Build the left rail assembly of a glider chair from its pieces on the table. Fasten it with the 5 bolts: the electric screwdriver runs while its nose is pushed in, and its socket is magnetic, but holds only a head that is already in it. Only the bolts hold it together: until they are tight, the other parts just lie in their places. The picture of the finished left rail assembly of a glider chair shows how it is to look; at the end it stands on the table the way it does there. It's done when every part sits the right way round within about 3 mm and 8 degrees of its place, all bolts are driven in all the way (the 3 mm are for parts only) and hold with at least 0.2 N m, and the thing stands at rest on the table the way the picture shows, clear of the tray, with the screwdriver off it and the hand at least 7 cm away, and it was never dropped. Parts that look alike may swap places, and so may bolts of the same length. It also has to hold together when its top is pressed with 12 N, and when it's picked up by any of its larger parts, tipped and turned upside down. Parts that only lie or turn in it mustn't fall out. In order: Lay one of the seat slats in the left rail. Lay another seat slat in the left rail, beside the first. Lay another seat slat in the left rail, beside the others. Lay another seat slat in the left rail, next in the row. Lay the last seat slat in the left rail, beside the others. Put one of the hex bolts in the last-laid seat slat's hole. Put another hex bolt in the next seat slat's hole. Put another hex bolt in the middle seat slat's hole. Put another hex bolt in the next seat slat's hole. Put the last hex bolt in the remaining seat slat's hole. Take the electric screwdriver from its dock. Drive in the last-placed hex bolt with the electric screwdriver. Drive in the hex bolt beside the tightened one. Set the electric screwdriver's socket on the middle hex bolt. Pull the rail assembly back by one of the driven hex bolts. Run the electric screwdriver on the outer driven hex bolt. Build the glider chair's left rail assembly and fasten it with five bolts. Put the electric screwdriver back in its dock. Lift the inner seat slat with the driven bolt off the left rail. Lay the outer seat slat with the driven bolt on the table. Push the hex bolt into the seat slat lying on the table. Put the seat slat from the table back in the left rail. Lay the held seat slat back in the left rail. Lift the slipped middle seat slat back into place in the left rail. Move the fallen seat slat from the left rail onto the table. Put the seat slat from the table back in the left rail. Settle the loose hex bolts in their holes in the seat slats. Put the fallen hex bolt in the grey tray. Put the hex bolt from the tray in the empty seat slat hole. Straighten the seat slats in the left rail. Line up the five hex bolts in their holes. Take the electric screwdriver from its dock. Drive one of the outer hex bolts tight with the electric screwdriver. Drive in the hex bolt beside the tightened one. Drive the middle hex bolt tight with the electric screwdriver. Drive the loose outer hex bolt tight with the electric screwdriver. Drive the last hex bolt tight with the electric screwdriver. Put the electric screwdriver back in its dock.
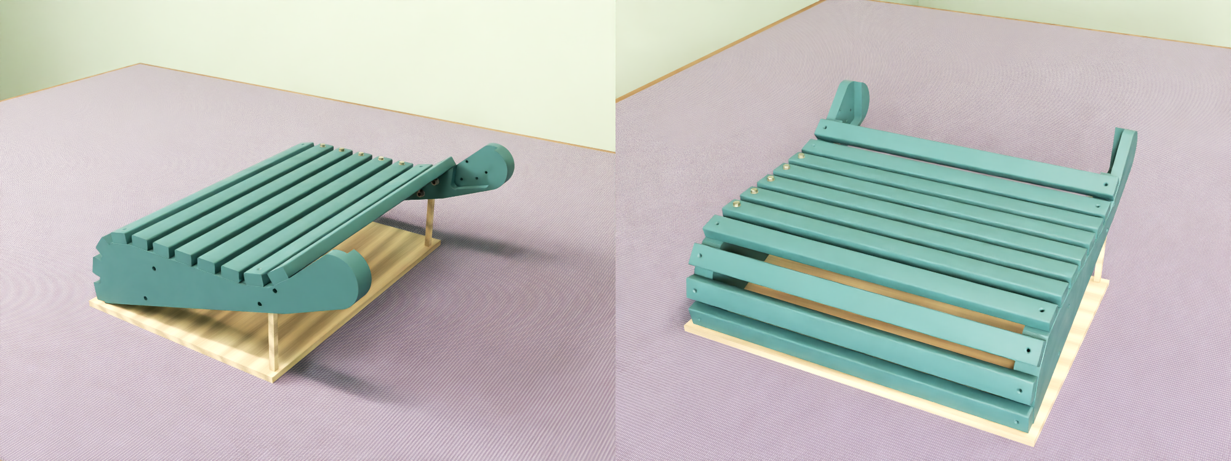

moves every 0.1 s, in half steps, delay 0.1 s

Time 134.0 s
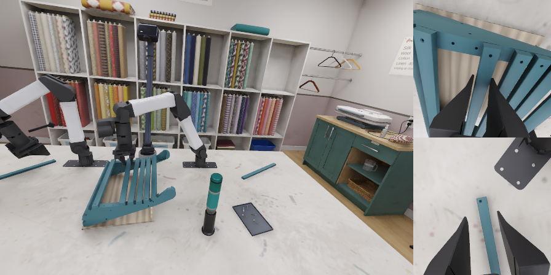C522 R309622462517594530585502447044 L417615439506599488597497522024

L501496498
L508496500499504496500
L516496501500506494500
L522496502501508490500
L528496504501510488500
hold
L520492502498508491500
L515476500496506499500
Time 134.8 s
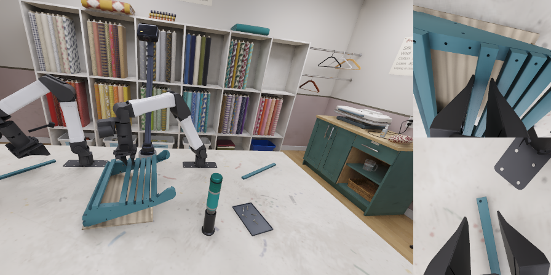C522 R309622462517594530585502447044 L419615440509599489598494520024

L513460500493504504500
L511446499489504509500
L511434499488504513500
L510426501485502514500
L512430503487502515500
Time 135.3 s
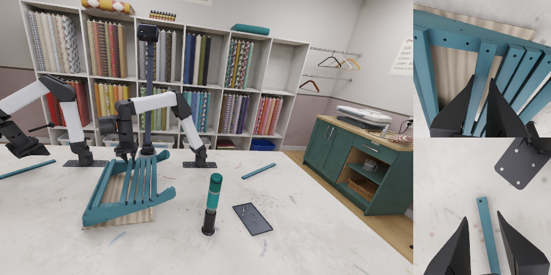C522 R309622462517594530585502447044 L420611440506599486598496518024

L512448503
L512464503
hold
hold
hold
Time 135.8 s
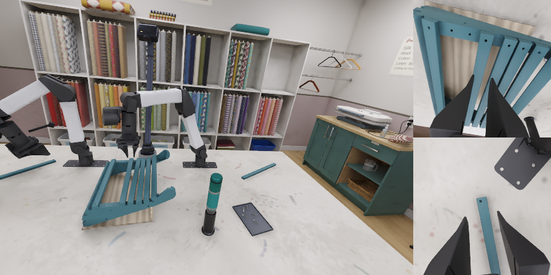C522 R309622462517594530585502447044 L420605440501598483598502518024

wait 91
R496506505
R496516505
R498530506
R496552507
R497570510504500499500
R496578507
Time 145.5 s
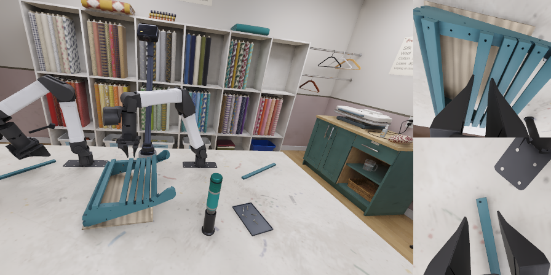C522 R310625462517594530585502447044 L420605440501598483598502518024

R492574506
R489560503
R487546500
hold
hold
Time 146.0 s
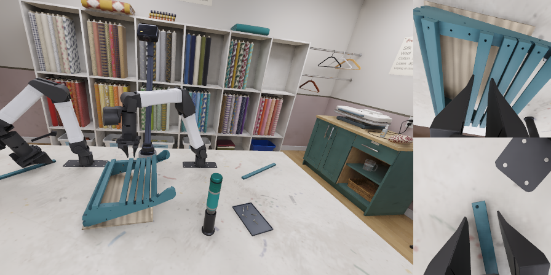C522 R310634462518593531585501447044 L420605440501598483598502518024

hold
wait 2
R500508508502498499460
R502508509502498499460
R502508509502498499460
hold
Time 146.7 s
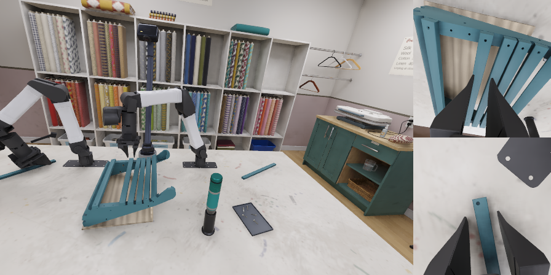C522 R309635462516594530585502447044 L420605440501598483598502518024

hold
R500506506502500499479
hold
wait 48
L508488500498502499520
R496494505502500501500 L501486498498500506500
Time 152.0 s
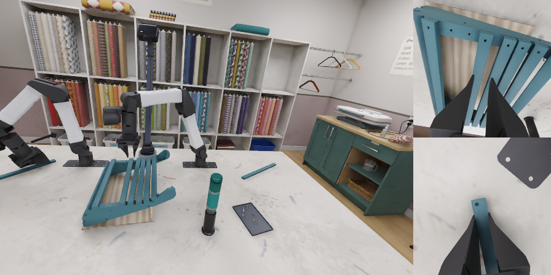C522 R309635462517594530585502447018 L420605440501598483598502518024

R491474502501500504500 L492480491499498512500
R490452497498498506500 L479472486499498525500
R493430490496496505500 L465460477499496537500
R488414478490492507500 L451442467497494551500
R482410463482488511500 L443426460496496562500
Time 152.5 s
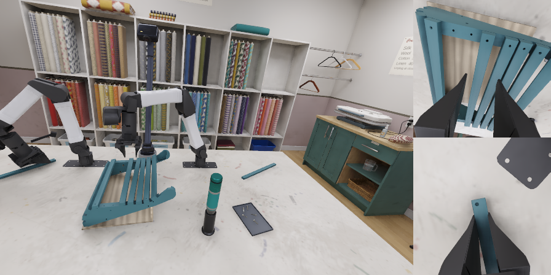C522 R309634462517594530585502447018 L419604439498599483598505520044

R481424453478484512500 L442420462494498563500
R481444444476480512500 L448424466494500557500
R480460440473480513500 L454430472494502550500
R476472439472480517500 L459436477495504544500
R469476428467478520500 L461430476493504546500
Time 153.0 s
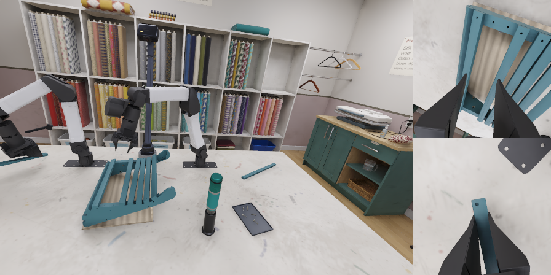C522 R305623456507597523588504453018 L412594433472594480592532523044

R461472411459472525500 L462414472491506552500
R455468391452468530500 L463394468487506559500
R449462375446464534500 L464376466485508564500
R451458363442462535500 L466364467482510568500
R454454357440462534500 L470356468478514569500
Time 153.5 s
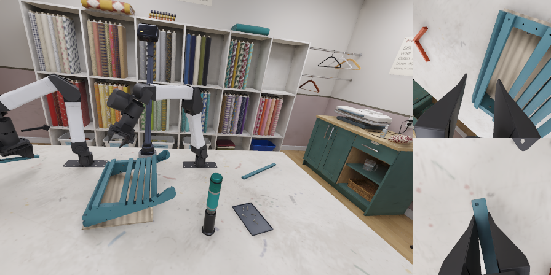C522 R302620445497600508593505464018 L407584428451584478582553521044

R458452352438462532500 L476352474476516568500
R464448348437462531500 L483348478473518565500
R469444343435460529500 L493346488471520564500
R475438343435460529500 L504344495467522561500
R484436343436458527500 L512344501465524561500
